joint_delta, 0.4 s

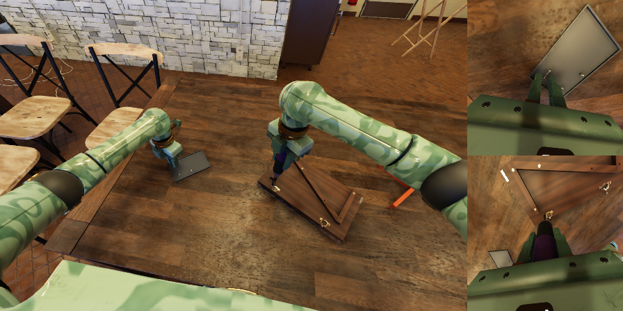R joints 69 19 -72 89 106 -121 -29, 479 -71 937, -1 0 -100, -71 -70 1, 33. L joints 44 33 -44 69 79 -102 -153, 515 309 789, 0 0 -100, -43 -90 0, 15. Torso joints 365. Base. Camera 130 12 1394, 60 10 -79, 16 -99 0

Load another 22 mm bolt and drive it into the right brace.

R493500501500490506495490 L497493498485488517487500 B500500500
